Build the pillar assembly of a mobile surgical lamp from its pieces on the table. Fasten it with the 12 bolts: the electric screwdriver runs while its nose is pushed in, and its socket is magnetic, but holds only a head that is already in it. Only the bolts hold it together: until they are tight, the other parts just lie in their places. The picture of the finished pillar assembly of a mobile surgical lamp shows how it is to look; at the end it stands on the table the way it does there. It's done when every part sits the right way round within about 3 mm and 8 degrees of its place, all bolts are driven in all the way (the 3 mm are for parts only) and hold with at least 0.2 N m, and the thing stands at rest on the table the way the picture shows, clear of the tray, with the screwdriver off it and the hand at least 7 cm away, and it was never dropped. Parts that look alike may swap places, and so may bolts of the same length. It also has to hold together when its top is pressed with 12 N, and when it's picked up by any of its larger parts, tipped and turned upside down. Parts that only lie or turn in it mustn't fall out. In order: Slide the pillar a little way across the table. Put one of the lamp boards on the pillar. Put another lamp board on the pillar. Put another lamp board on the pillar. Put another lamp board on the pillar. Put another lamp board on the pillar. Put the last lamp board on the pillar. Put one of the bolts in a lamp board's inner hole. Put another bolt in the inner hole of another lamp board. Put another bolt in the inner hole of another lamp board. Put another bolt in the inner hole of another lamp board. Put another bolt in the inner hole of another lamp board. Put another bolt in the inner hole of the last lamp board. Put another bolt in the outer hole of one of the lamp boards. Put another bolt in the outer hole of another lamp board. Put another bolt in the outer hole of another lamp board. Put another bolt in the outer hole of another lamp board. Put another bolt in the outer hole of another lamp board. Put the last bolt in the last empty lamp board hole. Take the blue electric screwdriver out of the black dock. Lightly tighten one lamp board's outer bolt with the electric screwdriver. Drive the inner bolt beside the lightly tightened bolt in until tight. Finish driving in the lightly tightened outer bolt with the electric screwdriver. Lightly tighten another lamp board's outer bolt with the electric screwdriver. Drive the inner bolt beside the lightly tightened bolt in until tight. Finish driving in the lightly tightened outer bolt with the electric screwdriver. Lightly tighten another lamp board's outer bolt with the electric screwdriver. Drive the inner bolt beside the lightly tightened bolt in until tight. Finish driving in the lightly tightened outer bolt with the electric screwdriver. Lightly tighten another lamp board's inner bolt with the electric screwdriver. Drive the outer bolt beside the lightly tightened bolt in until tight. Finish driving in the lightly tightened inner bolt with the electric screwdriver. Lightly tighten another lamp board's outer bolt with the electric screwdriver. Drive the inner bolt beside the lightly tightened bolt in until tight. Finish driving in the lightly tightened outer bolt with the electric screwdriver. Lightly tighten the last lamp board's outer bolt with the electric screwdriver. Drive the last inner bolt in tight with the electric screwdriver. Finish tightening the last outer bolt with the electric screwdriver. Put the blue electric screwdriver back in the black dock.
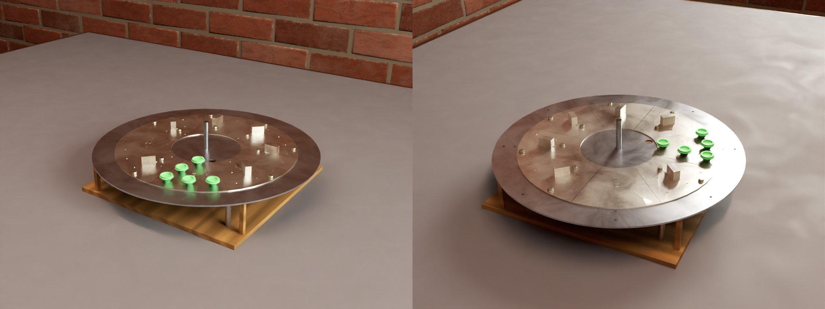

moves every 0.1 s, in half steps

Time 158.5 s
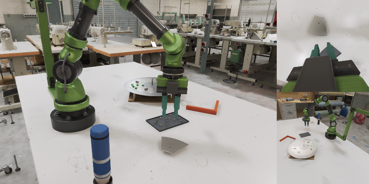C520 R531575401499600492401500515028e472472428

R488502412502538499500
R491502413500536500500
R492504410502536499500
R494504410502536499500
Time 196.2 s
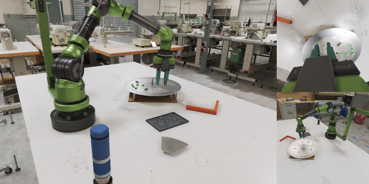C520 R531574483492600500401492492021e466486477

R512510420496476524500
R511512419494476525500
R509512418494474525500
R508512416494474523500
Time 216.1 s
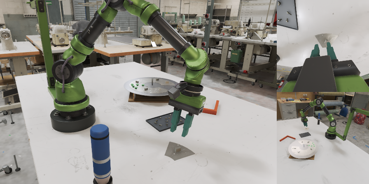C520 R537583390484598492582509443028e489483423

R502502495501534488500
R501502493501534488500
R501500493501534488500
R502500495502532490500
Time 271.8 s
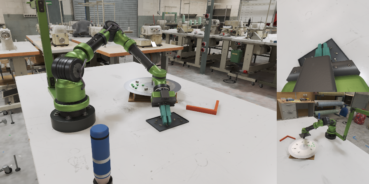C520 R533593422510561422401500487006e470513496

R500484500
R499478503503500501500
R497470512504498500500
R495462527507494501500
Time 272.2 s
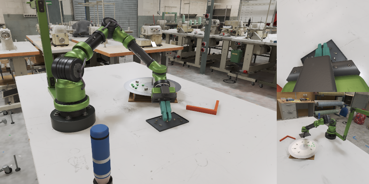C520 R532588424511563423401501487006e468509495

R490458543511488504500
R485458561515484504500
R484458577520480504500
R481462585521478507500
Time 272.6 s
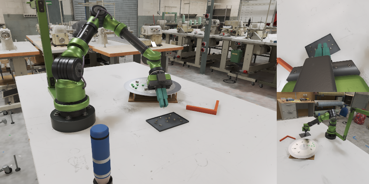C520 R530579437518571432403501475006e456495490

R478470587521476507500
R477476589522476509500
R477478589523476511500e475442439
R478482591523476511500e494440425
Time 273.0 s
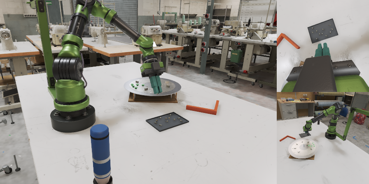C520 R525573454523582447409500459006e447482479

R477486589521476512500e506450426
R477490589521476512500
R478492591522476514500
R478498591521476516500
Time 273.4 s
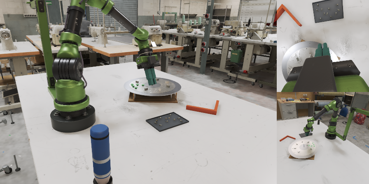C520 R520570476523592468419500441006e447475468

R479502588520474517500
R477504589519474515500
R473506591518476518500
R472512589516476519500
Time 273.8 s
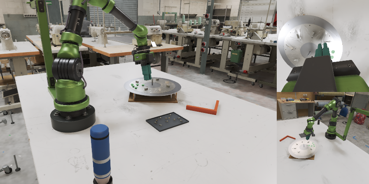C520 R515571496516598485432500427006e450475468

R475518586516476519500
R475522577515478517500
R477522567512480516500
R481520552511486513500
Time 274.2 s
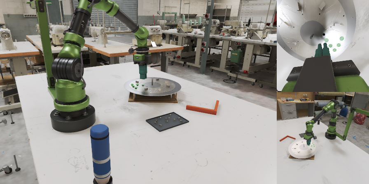C520 R509575513504600497445500416006e454479473

R488516535506490508500
R494510519
R496504506501498502500
hold
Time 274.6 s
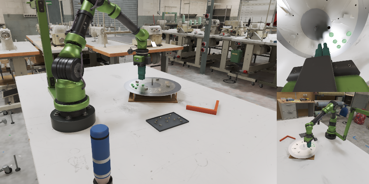C520 R507578518500600500449500414006e456481475

hold
R502500499
hold
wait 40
R500506500
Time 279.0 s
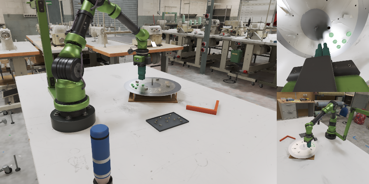C520 R507578518500600500449500414006e456481475

R500512500
R500516500
R502518499
R501514497
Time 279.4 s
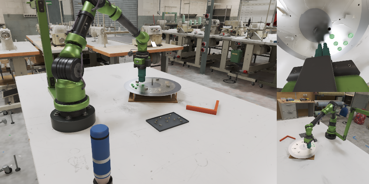C520 R508582517500600500449500414006e457482476

R501508497
hold
hold
R499500503
hold
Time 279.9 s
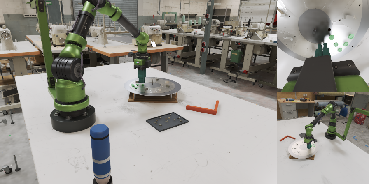C520 R508582517500600500449500414006e457482476

R500500500
hold
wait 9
R500502500
hold
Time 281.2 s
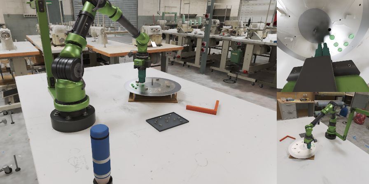C520 R508582517500600500449500414006e457482476

R499504498
R499504498
R498504501
hold
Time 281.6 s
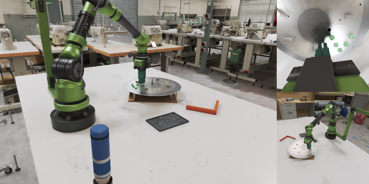C520 R508583517500600500449500414006e457482476

R500504500
hold
hold
R502502499
hold
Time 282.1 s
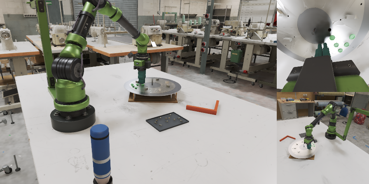C520 R508583517500600500449500414006e458483477

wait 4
R498500501
hold
hold
R498500501
hold
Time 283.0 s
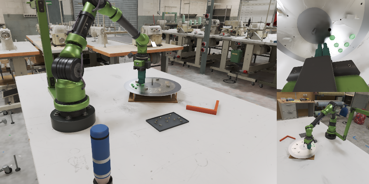C520 R507584517500600500449500414006e458483477

R498500501500500500514
R498500501500500500507
hold
hold
hold
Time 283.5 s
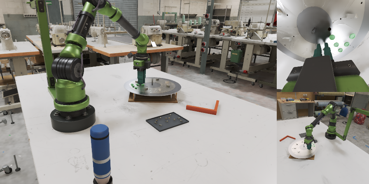C520 R507584517500600500449500414013e457483477

hold
hold
hold
hold
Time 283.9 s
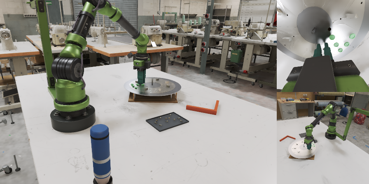C520 R507584517500600500449500414013e457483477

hold
hold
hold
hold
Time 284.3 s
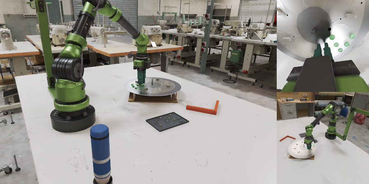C520 R507584517500600500449500414013e457483477

hold
hold
hold
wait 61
R500498500
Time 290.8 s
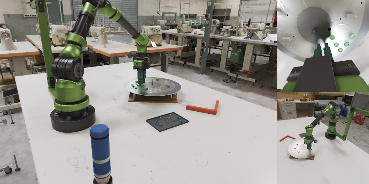C520 R507584517500600500449500414013e457483477

R500494500
R500488500
R502484499
R505478493502500499500
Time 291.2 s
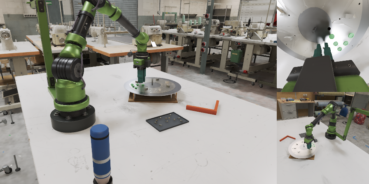C520 R507582517500600500449500414013e457482476

R509474482505498497500
R516476465509498496500
R523480451514496493500
R532484442520492490500
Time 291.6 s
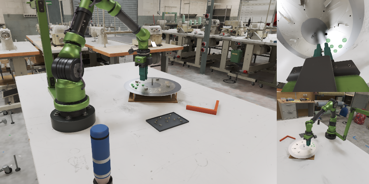C520 R511576510503600507451508413013e456476468

R537486439523490489500
R544490445524488486500
R551494455523488482500
R560498459520490477500
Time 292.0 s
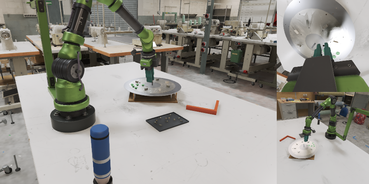C520 R520574499513596525460528413013e459471455

R567500459516494474500
R569502450509498473500
R571504441503500470500
R565506433496506469500
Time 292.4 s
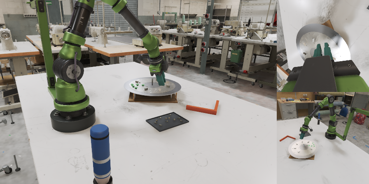C520 R535575488531589533470542414013e464471449

R553510423490510470500
R540516418485514474500
R528520415480518478500
R516522419477520480500
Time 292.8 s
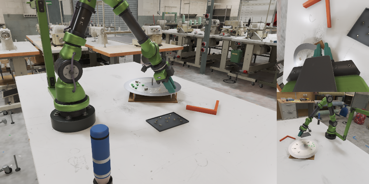C520 R544578470551584519469539413013e466471445

R509524422475520481500
R505524428476522483500e514508515
R508522434475522485500
R509520436473520486500
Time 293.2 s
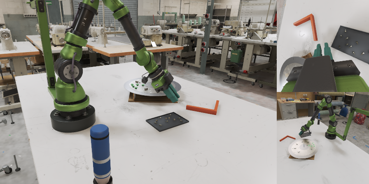C520 R546582456562579498461529413013e469473448

R509518437472520489500
R511516437472520489500
R512514438471518492500
R509510442472516494500
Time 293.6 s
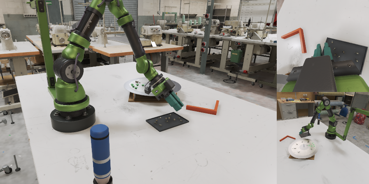C520 R548586440566569470449512415013e474478456

R505506451474514497500
R502504463479512499500
R501502479488508497500
R501502488493504499500
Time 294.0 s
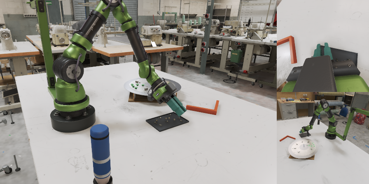C520 R549587432564562455442501419013e477482462

hold
hold
hold
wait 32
R500504500
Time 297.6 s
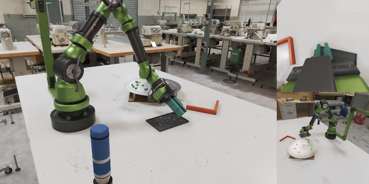C520 R549587431564562453441499419013e477483463

R501508502
R501514502e513508500
R500520500
R502522499
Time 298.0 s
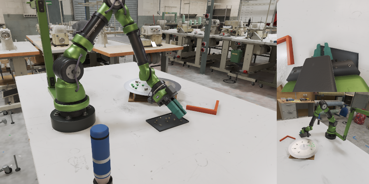C520 R549590432563562453441499419013e480484463

R502518499
R501512502
R498508501
hold
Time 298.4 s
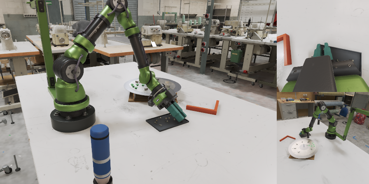C520 R549593432564562453441499419013e482487465

R500502500
hold
hold
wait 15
R500500500500502500487
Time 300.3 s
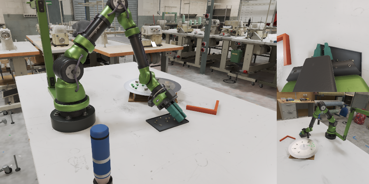C520 R549593432563562453441499419013e482487465

hold
hold
hold
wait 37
R500498500
